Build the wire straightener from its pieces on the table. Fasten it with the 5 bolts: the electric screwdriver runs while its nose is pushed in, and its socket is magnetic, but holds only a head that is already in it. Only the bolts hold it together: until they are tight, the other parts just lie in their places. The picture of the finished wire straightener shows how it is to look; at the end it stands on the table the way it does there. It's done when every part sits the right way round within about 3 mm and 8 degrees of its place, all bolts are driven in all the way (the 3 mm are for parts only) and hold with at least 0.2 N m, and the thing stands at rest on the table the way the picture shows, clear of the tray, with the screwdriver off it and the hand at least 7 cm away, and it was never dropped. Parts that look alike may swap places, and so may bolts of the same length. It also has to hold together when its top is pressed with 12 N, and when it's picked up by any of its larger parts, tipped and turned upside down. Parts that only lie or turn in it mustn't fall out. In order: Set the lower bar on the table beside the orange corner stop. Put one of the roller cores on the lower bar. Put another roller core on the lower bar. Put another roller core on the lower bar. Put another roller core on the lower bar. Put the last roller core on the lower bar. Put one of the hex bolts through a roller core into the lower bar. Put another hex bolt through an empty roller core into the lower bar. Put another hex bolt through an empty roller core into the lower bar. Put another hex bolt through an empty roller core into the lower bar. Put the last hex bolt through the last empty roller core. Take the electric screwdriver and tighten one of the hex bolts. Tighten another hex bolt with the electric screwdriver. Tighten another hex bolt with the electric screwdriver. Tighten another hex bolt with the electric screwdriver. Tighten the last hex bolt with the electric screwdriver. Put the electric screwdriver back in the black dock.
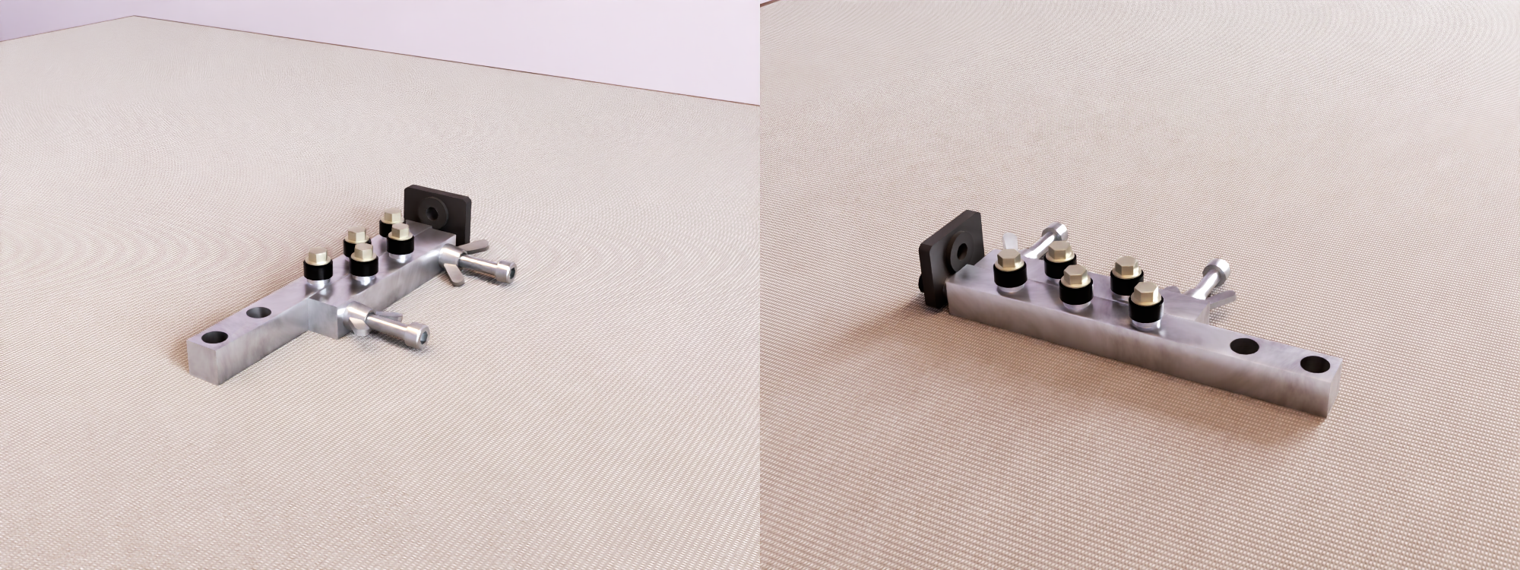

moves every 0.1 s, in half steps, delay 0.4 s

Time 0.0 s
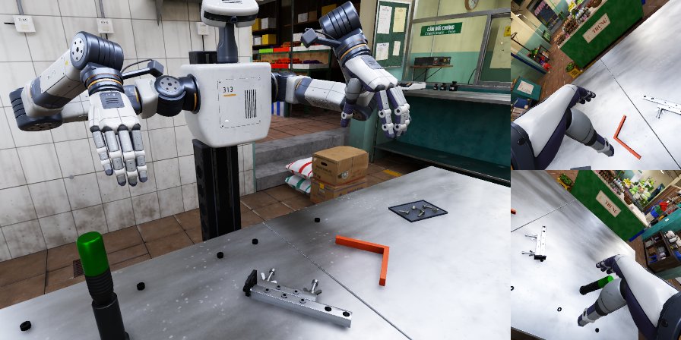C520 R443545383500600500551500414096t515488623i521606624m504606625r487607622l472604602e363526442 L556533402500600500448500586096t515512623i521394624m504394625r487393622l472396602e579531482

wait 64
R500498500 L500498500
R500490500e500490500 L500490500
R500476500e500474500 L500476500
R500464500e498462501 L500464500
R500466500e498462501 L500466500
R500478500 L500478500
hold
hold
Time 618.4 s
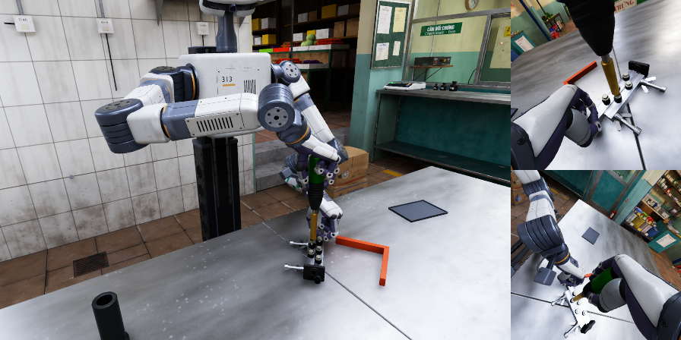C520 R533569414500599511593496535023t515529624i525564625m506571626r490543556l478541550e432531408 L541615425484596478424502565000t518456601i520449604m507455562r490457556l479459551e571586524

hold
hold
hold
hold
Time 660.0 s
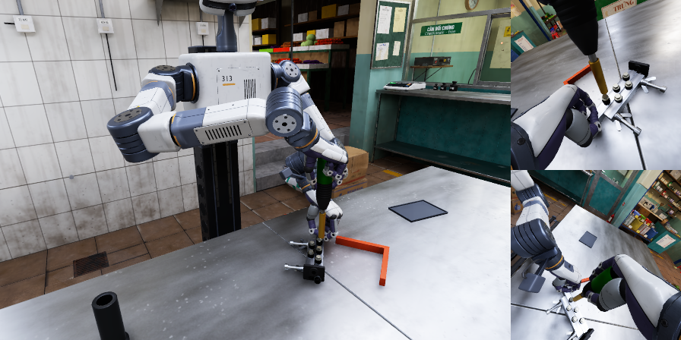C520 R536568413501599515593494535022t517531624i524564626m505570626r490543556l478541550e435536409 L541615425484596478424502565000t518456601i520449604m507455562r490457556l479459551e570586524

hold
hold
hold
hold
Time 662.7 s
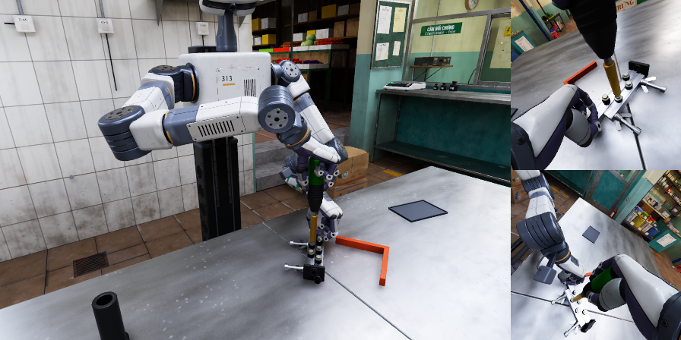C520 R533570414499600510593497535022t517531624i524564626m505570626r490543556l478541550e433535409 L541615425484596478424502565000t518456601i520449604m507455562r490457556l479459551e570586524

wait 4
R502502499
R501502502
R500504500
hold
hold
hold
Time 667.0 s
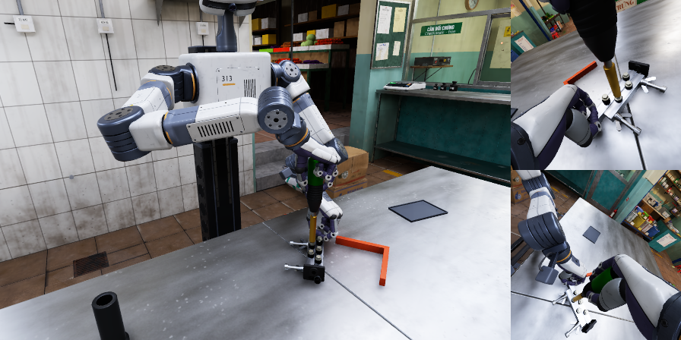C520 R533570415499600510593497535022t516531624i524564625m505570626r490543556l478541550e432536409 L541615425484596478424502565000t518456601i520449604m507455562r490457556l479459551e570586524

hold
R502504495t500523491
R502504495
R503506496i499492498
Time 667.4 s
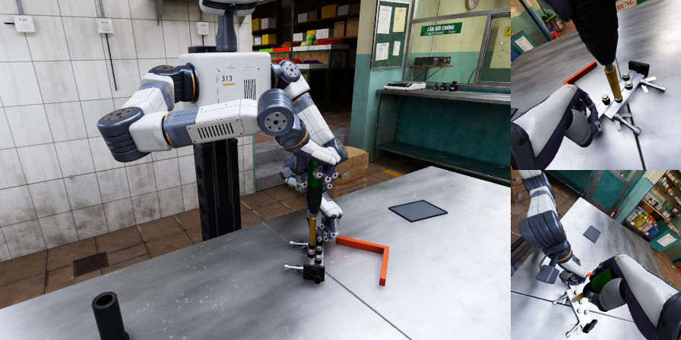C520 R533572415499600510593497535022t516531624i524564626m505570626r490543556l478541550e432536409 L541615425484596478424502565000t518456601i520449604m507455562r490457556l479459551e570586524

R503504496
R501506497
R503508496
hold
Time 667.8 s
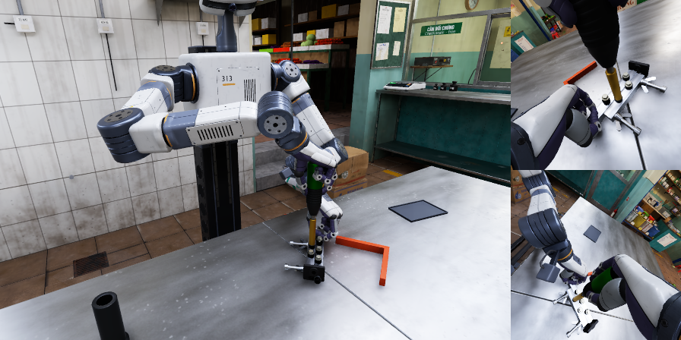C520 R533572415499600510593497535022t516531624i524564626m505570626r490543556l478541550e432537409 L541615425484596478424502565000t518456601i520449604m507455562r490457556l479459551e570586524

Rt500522492m501485495
Ri498493498
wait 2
Re501510502
Ri499493498
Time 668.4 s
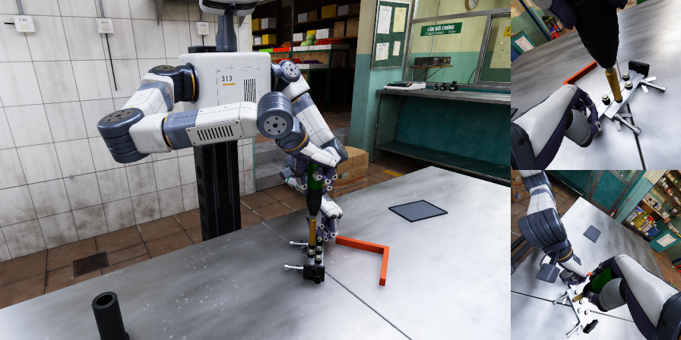C520 R533573415500600510593497535022t516531624i524564626m506570626r490543556l478541550e432537409 L541615425484596478424502565000t518456601i520449604m507455562r490457556l479459551e570586524

hold
hold
hold
hold
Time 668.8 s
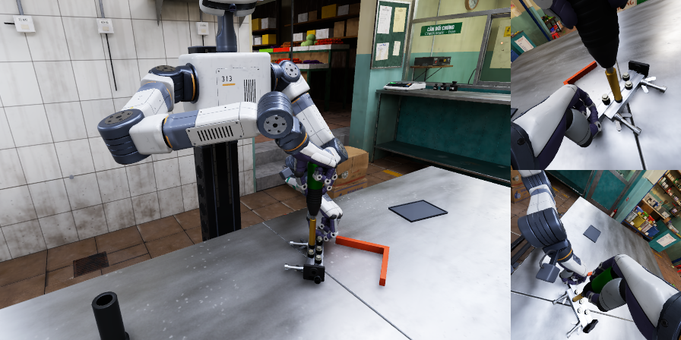C520 R533573415500600510594497535022t516531624i524564626m506570626r490543556l478541550e432538410 L541615425484596478424502565000t518456601i520449604m507455562r490457556l479459551e571586524

hold
hold
Rt500521492
hold
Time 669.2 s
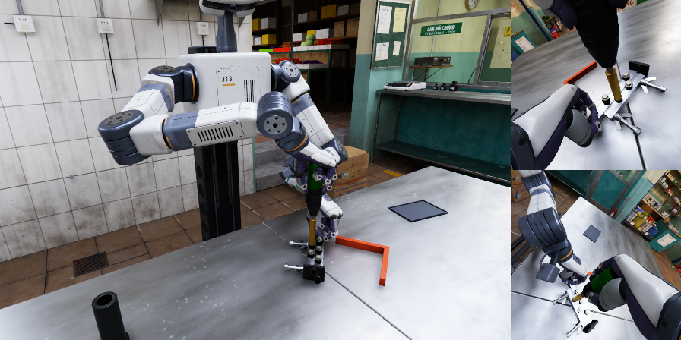C520 R533573415499600510594497535022t516531624i524564626m506570626r490543556l478541550e432538410 L541615425484596478424502565000t518456601i520449604m507455562r490457556l479459551e571586524

hold
Rt500522492
Rt500523492
hold
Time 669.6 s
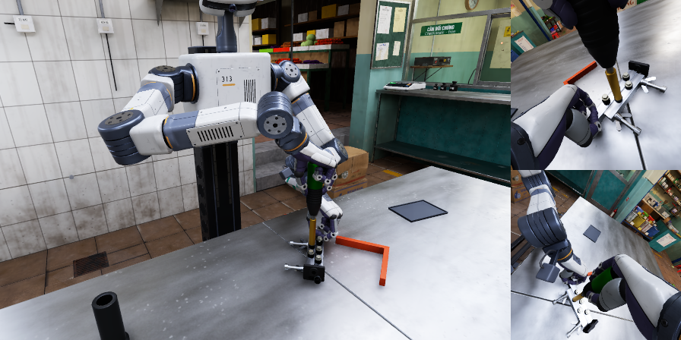C520 R533573415499600510594497535022t516530624i524564626m506570626r490543556l478541550e432538410 L541615425484596478424502565000t518456601i520449604m507455562r490457556l479459551e571586524

hold
hold
Rt500522492
hold
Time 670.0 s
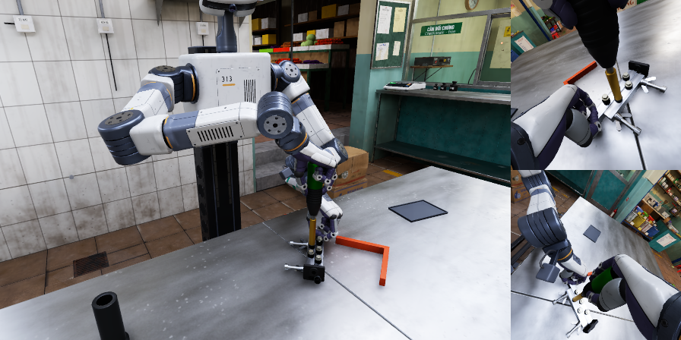C520 R533573415499600510594497535022t516530624i524564626m506570626r490543556l478541550e432538410 L541615425484596478424502565000t518456601i520449604m507455562r490457556l479459551e571586524

hold
hold
hold
hold
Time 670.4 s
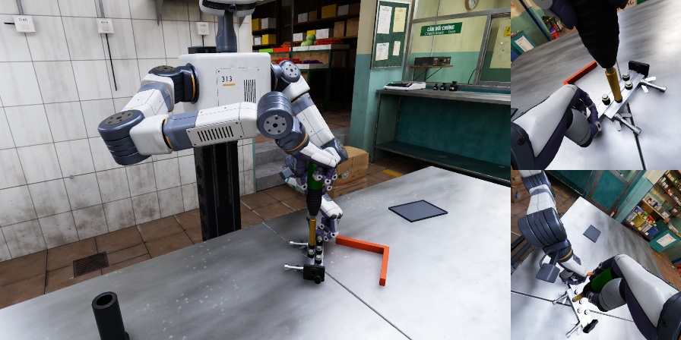C520 R533573415499600510594497535022t516530624i524564626m506570626r490543556l478541550e432538410 L541615425484596478424502565000t518456601i520449604m507455562r490457556l479459551e571586524

hold
hold
Rt501523492
hold
hold
Rt501522492
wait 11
R501506497
Rt501521492i499494498m500486495
Rt500509497i499497499m500494498
Rt500499500i500501500m500501500
Rt500497500i500503500m500503500
Rt500496500i500505500m500504500
Rt499488500i500513499m500510499r500499502l500500502
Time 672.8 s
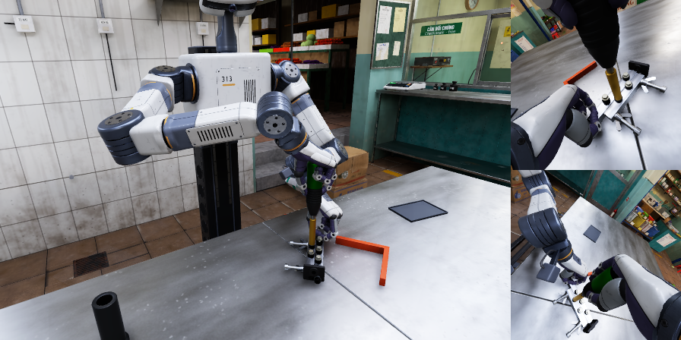C520 R532573415499600510593497535022t516530624i524564625m506570626r490543556l478541550e432538410 L541615425484596478424502565000t518456601i520449604m507455562r490457556l479459551e571586524

Rt499488500i500514499r500498507l500499503
Rt499492501i499507500m500502500r500498506l500498506
Rr501497507
R506502494498498501500m500497500r501498507l500499505
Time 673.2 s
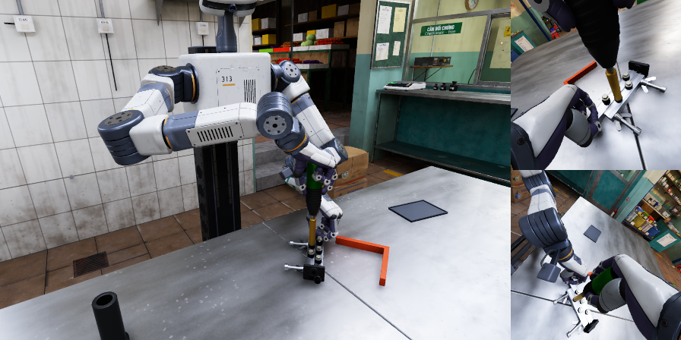C520 R532573415499600510593497535034t516524624i524571625m506576626r490543556l478541551e432538410 L541615425484596478424502565000t518456601i520449604m507455562r490457556l479459551e571586524

R508500493494498501500i500499500r500500507l501500503
R511500494494500501500i500499500r500501504
R509500495494500501500r500501499l500500501
R506500494496500500500r500500497
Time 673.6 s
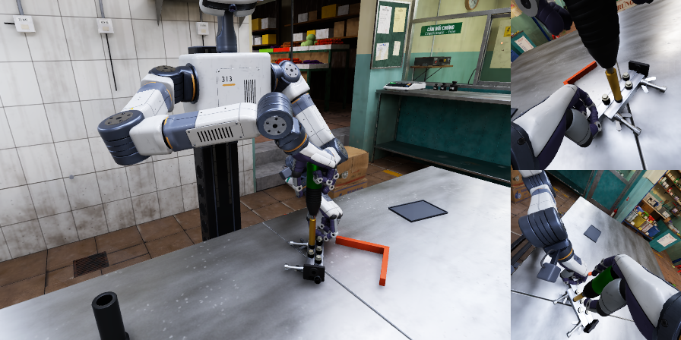C520 R533573415499600509593498536047t515516625i524578625m506578626r491539566l478539557e432538410 L541615425484596478424502565000t518456601i520449604m507455562r490457556l479459551e571586524

Rt500501500i500499500m500498500
R502504495t500505499i500498500r500500498
R502506495t501509499i500496500m500496499r500500497l500500498
Rt501516497i499492499m500493498r500500497l501500497
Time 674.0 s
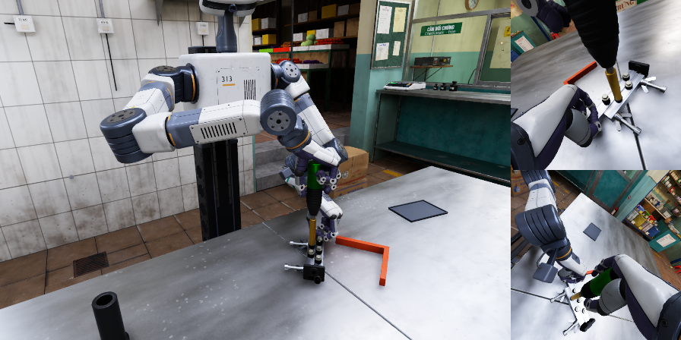C520 R534572414498600504593500536047t515516625i524577625m506578625r490540567l479539559e433537409 L541615425484596478424502565000t518456601i520449604m507455562r490457556l479459551e571586524

R504506495t502523494i499488498m500488497r500500497
Rt502522494i499489498m500489497r500500497l501501498
R503504496t502522493i499488497m500487496r500500497l500500498
Rr500500497l500500498
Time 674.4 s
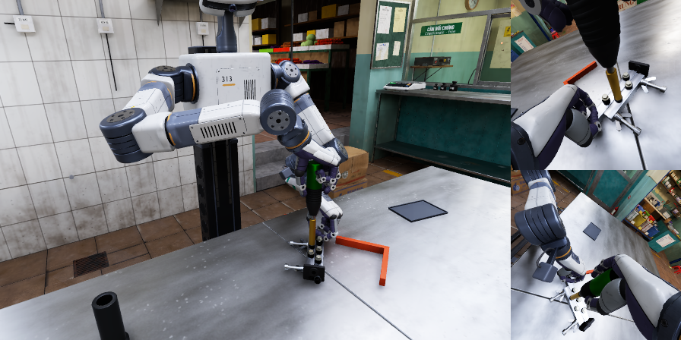C520 R534573414499600504593500536033t516525624i523573625m506573624r490540564l479539558e433537409 L541615425484596478424502565000t518456601i520449604m507455562r490457556l479459551e571586524

Rt502523493i499488497m500486496r500500497l500500498
Rr500500497l500501498
Rr500501497l500501498
Rm499487496l500501498
